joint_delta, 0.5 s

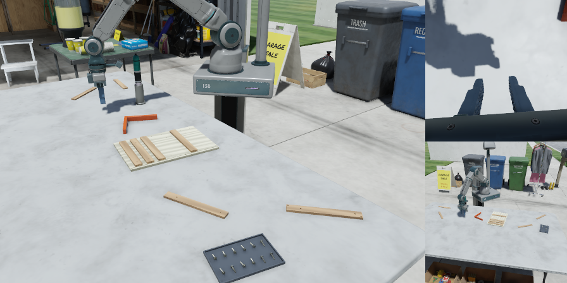R joints 56 47 -9 95 10 39 -9, 320 -485 64, 0 0 -100, 88 48 1, 35. Torso joints 514. Base. Camera 1607 221 556, -88 -16 -44, -18 98 0

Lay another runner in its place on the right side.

R661547556390432557219506 B500500500
